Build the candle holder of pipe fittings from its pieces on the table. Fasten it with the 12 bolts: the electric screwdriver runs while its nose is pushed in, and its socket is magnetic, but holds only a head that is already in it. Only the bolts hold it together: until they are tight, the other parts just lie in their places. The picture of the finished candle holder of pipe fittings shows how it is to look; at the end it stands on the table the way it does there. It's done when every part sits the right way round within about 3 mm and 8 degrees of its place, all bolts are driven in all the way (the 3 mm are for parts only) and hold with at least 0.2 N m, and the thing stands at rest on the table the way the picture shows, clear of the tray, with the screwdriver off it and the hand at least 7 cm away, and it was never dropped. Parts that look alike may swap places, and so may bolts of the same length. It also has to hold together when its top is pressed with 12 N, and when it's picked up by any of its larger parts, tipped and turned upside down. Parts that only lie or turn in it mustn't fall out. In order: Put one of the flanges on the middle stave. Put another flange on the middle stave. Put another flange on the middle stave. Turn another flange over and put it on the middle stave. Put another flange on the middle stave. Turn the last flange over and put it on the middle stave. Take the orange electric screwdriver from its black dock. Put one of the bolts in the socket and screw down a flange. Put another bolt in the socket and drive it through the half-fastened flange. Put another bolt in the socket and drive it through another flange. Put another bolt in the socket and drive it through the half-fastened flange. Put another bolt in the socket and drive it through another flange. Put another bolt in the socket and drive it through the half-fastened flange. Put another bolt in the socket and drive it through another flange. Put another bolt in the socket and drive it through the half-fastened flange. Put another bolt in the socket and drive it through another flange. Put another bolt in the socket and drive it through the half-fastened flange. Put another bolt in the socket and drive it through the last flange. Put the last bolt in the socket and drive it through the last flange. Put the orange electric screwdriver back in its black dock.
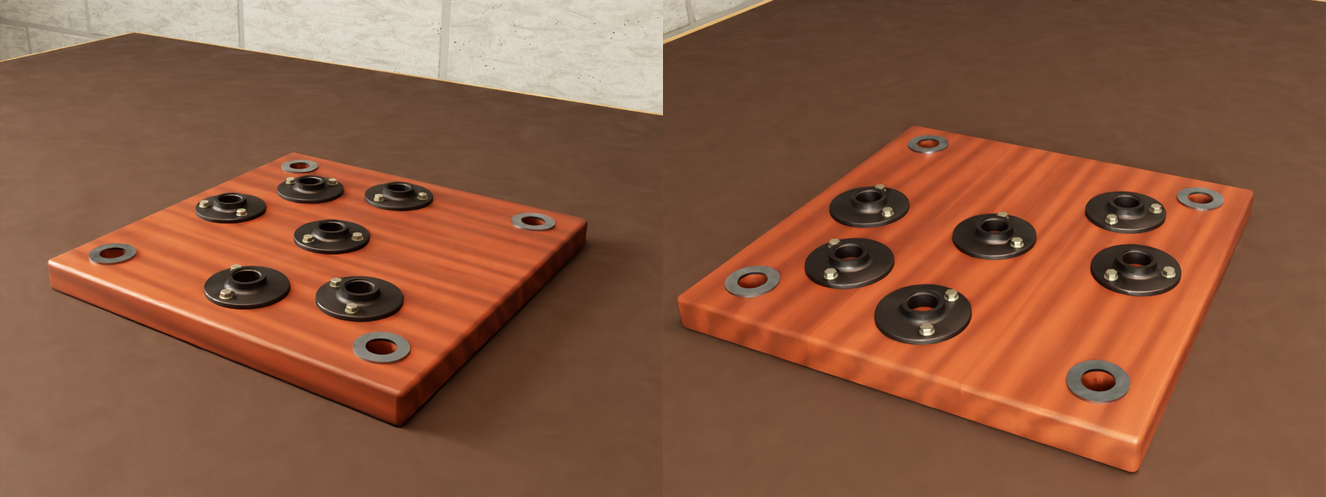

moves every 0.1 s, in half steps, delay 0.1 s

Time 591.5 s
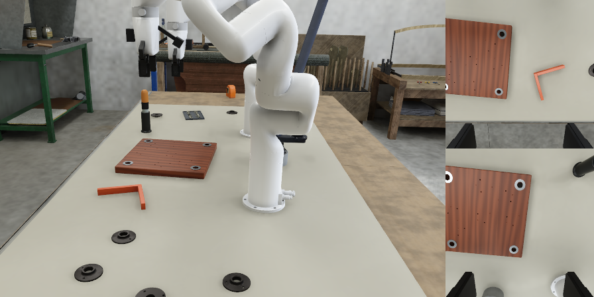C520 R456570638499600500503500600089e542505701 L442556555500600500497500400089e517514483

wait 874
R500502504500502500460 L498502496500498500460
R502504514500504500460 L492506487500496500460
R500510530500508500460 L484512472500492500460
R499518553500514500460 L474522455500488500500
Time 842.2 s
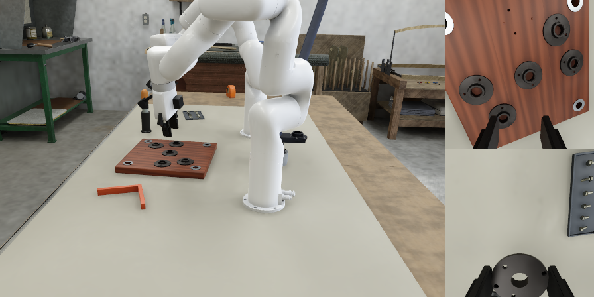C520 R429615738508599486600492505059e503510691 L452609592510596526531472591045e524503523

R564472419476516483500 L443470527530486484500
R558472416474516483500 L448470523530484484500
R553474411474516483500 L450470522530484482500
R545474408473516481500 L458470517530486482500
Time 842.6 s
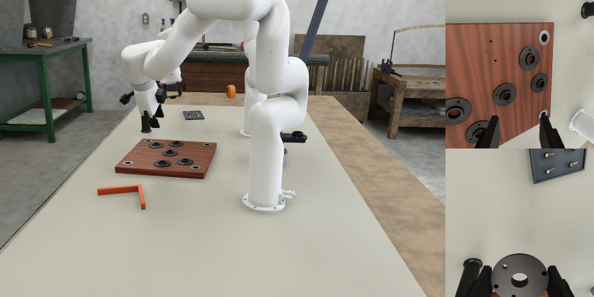C520 R443609720516593467598481495059e515506691 L440603599517586548516449585044e517504530

R537474407471518481500 L463468513530486484500
R527470406471518481500 L468466506530484484500
R518468403471518481500 L476468503530486482500
R510468402471518481500 L479470497530486484500
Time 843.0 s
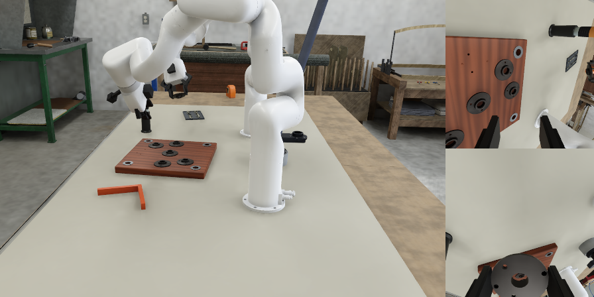C520 R451603700522582447593467487059e523504692 L432596602521571568500431572044e511506533

R503468399469520482500 L485470492530484484500
R499468399471518481500 L490468487530484482500
R498468402471518481500 L499468488530486482500
R492468400472520483500 L504470481530486482500
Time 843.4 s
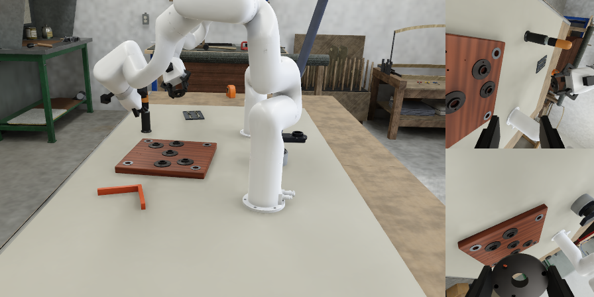C520 R452596679523566429586452483059e524504691 L428588601520551584483418554044e508507532

R488470403472520483500 L507470477530486484500
R484470401472518483500 L509468473530486484500
R480472402472518483500 L511470472530486482500
R477472396474518483500 L511468474532486482500
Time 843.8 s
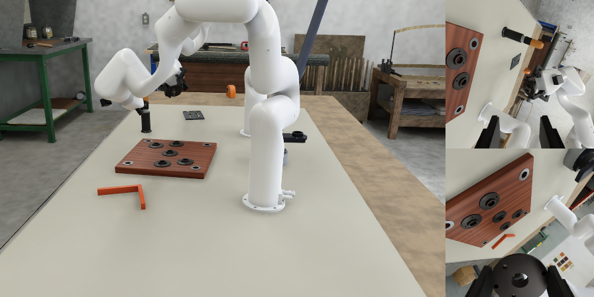C520 R449589658519547414576438483059e524504690 L429582596515529595468411532044e509506528

R475472400474520483500 L512468482530488484500
R473470401474520483500 L512472499527488487500
R468470403474520483500 L508478517523488487500
R466468404474518483500 L508486531515494492500
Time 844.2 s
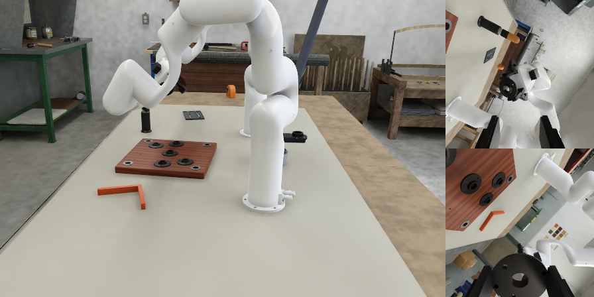C520 R444582636512527405566426487059e522504687 L431575592507506600455411509044e511505526

R466470407474518483500 L506492530508498497500
R469474417478518485500 L502498520
R473480429480516488500
R478486450485512492500
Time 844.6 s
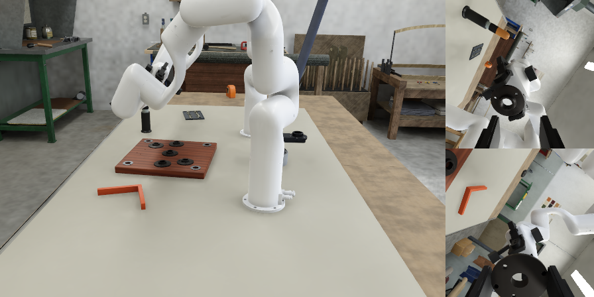C520 R436575615503508400555416495059e518505684 L433573598504498600451413501044e511505526

R488494465491508493500 L500500500
R494498483
hold
hold
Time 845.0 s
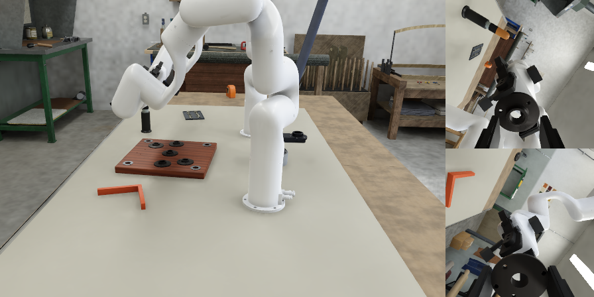C520 R433573608497501400551414498059e517505682 L433573598504498600451413501044e511505526

hold
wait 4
R500500500498500500500
hold
hold
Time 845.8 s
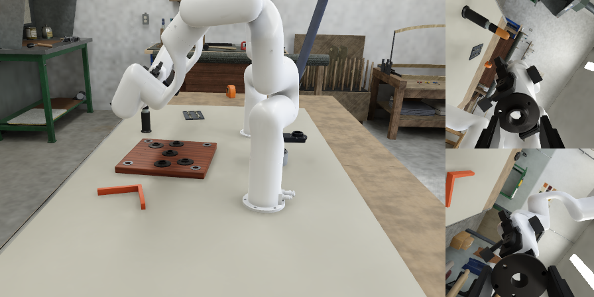C520 R433573608497501400551414498059e517505682 L433573598504498600451413501044e511505526

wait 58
L500500502
L501502508498500500500
L502504514
L502502518498500500500
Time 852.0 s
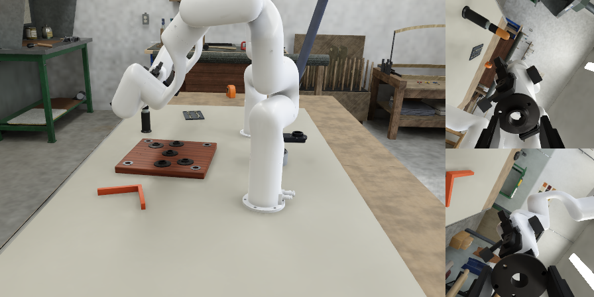C520 R433573608497500400551414498059e516505681 L433573599504499600451413501044e511505527

L502504516
L503500510498500500500
L500502502
hold
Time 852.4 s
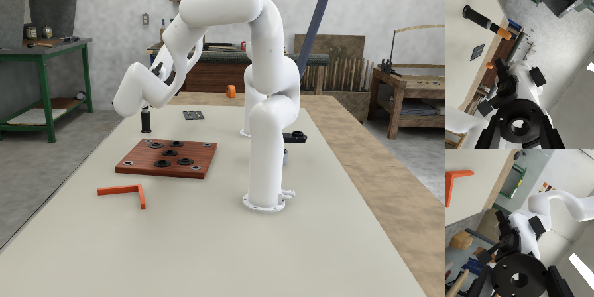C520 R433573608497500400551414498059e516505681 L433573602504500600451413502044e511505527

L500500500500500500473
hold
L500500500
hold
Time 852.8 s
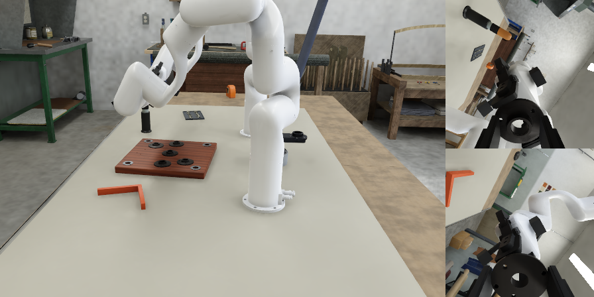C520 R433573608497500400551414498059e516505681 L433573602504501600451413502043e512505527

hold
hold
hold
hold
